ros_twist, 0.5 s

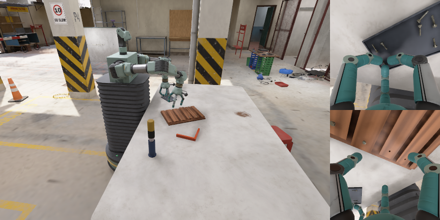R 476 -100 63, -19 -10 -98, -88 -43 22, 110, tips 0 -63 147, 54 31 147, -54 31 147. L 357 163 17, 0 0 -100, 72 -69 0, 12, tips 0 14 133, 12 -7 133, -12 -7 133. Base. Camera 585 -1430 702, -13 88 -47, 99 14 0

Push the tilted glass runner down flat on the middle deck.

right_twist: {linear: {x: 0.088, y: -0.082, z: 0.051}, angular: {x: 0.00, y: 0.00, z: 0.00}}
right_gripper: {position: 0.110}
right_thumb: {thumb_x: 0.000, thumb_y: 0.000, thumb_z: 0.000}
right_index: {index_x: 0.000, index_y: 0.000, index_z: 0.000}
right_middle: {middle_x: 0.000, middle_y: 0.000, middle_z: 0.000}
left_twist: {linear: {x: 0.000, y: 0.000, z: 0.000}, angular: {x: 0.00, y: 0.00, z: 0.00}}
left_gripper: {position: 0.012}
left_thumb: {thumb_x: 0.000, thumb_y: 0.000, thumb_z: 0.000}
left_index: {index_x: 0.000, index_y: 0.000, index_z: 0.000}
left_middle: {middle_x: 0.000, middle_y: 0.000, middle_z: 0.000}
cmd_vel: {linear: {x: 0.000, y: 0.000}, angular: {z: 0.000}}
